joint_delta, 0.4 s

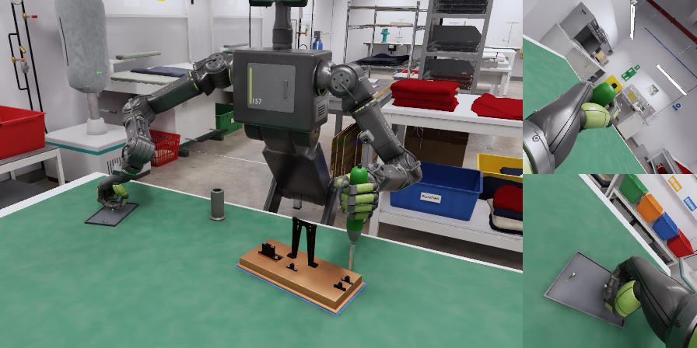R joints 47 51 -67 100 31 -102 122, 458 -351 3, 1 1 -100, 23 -97 -1, 0, tips 18 39 107, 20 52 107, 6 44 66, -10 41 59, -21 41 54. L joints 2 39 1 108 -22 -19 145, 569 362 250, 85 -53 6, -52 -85 -12, 0, tips 35 -63 103, 20 -36 70, 5 -35 70, -9 -31 65, -21 -30 63. Torso joints 390. Base. Camera 1270 567 562, -83 -42 -36, -46 89 1

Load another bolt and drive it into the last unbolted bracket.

R492566553595571576462500t500501500i500499499m500500503r500500502l501499502 L566610446592606370497500t499498498i501492485m500489489r499487489l500490485 B500500500
